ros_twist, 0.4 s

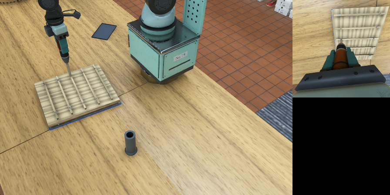R 388 -177 201, -1 0 -100, -1 100 0, 35. Camera 645 818 912, -39 -57 -73, -82 57 -1

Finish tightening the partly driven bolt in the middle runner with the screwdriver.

twist: {linear: {x: 0.012, y: 0.092, z: 0.076}, angular: {x: 0.00, y: 0.00, z: 0.00}}
gripper: {position: 0.000}
